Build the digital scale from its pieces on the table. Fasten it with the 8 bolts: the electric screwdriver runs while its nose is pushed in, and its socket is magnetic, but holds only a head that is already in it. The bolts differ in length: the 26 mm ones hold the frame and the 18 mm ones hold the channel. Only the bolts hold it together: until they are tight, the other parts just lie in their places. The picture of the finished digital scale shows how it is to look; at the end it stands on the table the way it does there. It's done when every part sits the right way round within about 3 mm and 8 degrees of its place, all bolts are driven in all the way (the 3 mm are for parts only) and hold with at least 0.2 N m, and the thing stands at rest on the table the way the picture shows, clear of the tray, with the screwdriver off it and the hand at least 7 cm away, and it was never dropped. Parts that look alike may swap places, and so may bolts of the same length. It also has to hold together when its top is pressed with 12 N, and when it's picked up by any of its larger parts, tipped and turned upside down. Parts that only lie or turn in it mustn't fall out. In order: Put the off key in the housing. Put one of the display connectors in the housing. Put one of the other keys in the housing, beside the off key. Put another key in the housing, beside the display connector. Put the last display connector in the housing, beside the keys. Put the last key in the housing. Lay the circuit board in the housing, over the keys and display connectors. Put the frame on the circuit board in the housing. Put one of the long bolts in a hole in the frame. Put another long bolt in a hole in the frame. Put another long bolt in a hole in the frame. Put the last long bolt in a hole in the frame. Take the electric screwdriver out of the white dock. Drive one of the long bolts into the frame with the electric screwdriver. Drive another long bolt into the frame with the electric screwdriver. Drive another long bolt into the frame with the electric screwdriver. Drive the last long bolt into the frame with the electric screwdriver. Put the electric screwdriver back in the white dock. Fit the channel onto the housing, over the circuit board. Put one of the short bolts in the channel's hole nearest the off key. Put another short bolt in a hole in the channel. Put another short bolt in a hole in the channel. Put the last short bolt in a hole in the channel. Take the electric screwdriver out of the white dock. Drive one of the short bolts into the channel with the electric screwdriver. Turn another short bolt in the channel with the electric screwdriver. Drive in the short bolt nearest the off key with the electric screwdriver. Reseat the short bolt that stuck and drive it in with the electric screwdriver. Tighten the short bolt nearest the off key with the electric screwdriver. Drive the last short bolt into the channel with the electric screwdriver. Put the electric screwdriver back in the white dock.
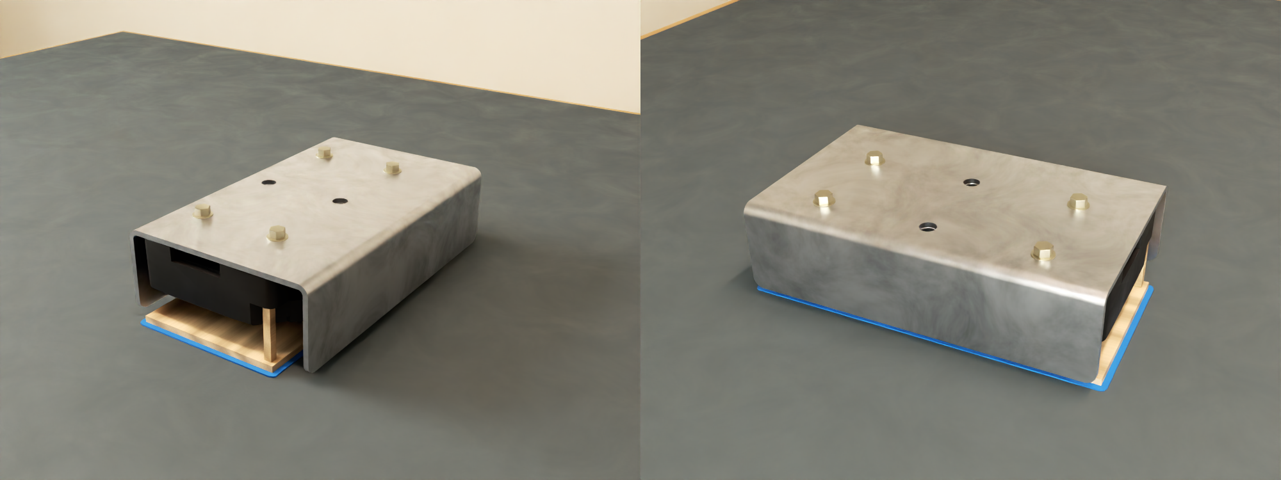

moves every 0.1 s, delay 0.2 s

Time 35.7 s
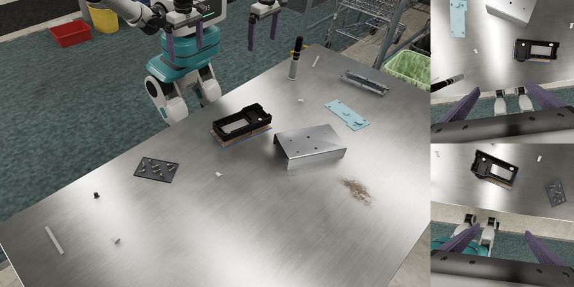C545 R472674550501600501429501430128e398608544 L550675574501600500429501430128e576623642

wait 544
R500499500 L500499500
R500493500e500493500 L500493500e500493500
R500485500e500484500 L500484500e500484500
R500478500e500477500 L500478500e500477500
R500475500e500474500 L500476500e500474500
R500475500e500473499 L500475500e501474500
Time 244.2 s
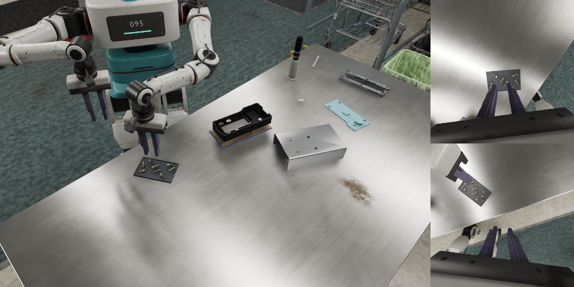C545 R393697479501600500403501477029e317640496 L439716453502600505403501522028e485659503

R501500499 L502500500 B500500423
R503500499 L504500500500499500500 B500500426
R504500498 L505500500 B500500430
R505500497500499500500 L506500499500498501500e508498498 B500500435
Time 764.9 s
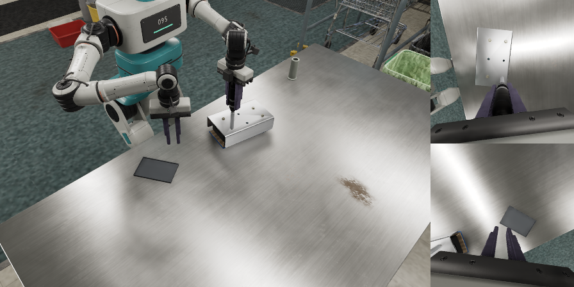C545 R466711463501600500401501487022e393656457 L519699501500600500571500430030e521662570

hold
hold
hold
hold
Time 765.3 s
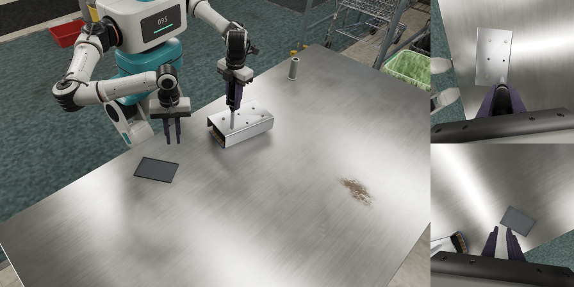C545 R466711463501600500401501487022e393656457 L519699501500600500571500430030e521662570

hold
hold
hold
hold
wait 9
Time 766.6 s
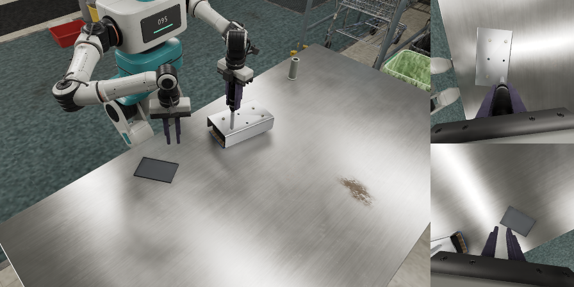C545 R466711463501600500401501487022e393656457 L519699501500600500571500430030e521662570

hold
hold
hold
hold
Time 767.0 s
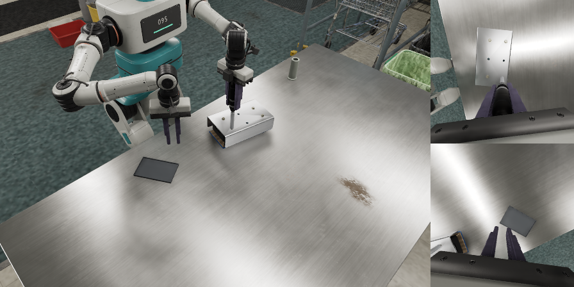C545 R466711463501600500401501487022e393656457 L519699501500600500571500430030e521662570

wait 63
L500510500
L500509500e502502503
L500505501
L499501501e503496502
L499494500e503489502
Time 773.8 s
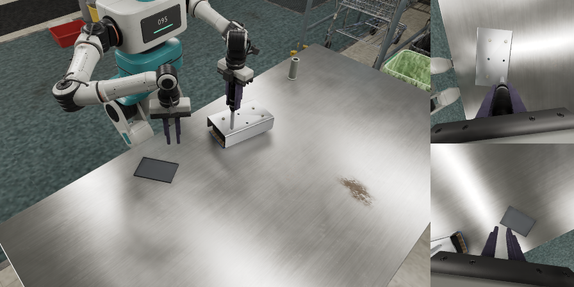C545 R466711463501600500401501487022e393657457 L519699501500600501571500430030e522662570

L500486501e503483501
L500480501e503479501
Re499497500 L499477501e503478501
L499481500e502481501
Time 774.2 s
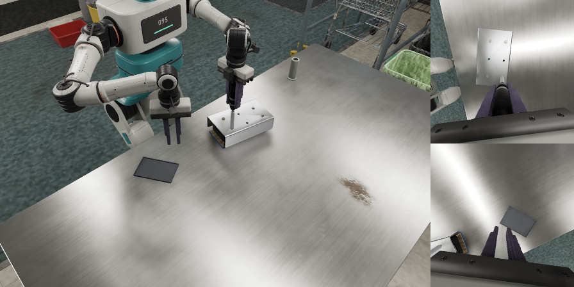C545 R466711463500600500401500487022e393657457 L519695501499600501571501430030e524655570

L500486500
L501493500
L500497500
Le502497502
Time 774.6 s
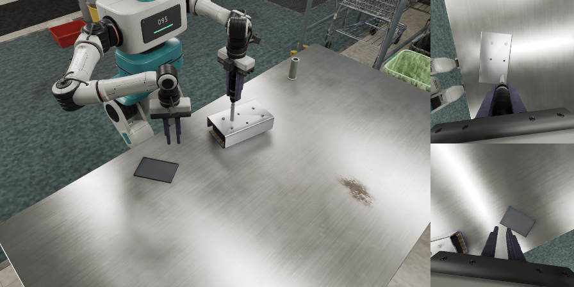C545 R466711463500600500401500487022e393655457 L519688502499600501571501430030e524649570

Re500501500
hold
hold
hold
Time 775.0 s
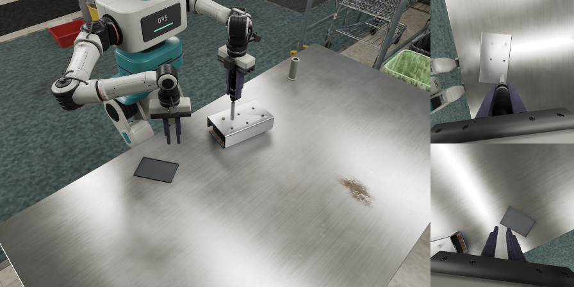C545 R466711463500600500401500487022e393656457 L519688502499600501571501430030e524649570

hold
hold
hold
R500500500
